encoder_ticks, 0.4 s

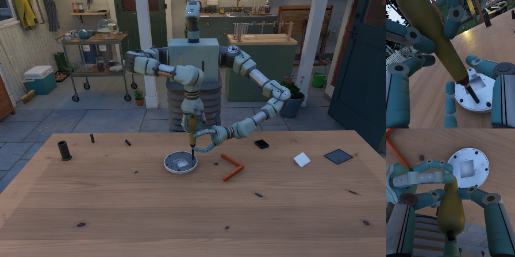R joints 104 10 -101 79 -107 102 -40, 536 -8 953, -1 0 -100, -26 -97 0, 22, tips 0 -18 145, 18 10 144, -16 9 145. L joints 62 41 -92 96 -140 -23 -53, 543 2 895, 34 -94 0, -94 -34 0, 58, tips 0 37 147, 32 -19 147, -32 -19 147. Torso joints 306. Base. Camera 1535 0 1545, -86 -1 -51, 0 100 -1
3226,2164,902,2942,833,3213,1592,22,0,-18,145,18,10,144,-16,9,145,2758,2515,1000,3145,453,1785,1439,58,0,37,147,32,-19,147,-32,-19,147,306,0,0,2048

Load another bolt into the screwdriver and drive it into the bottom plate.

3223,2163,900,2941,834,3213,1591,7,2,9,128,-14,-14,118,10,-7,127,2758,2509,1002,3142,453,1790,1437,56,0,34,147,30,-18,146,-29,-17,147,306,0,0,2048
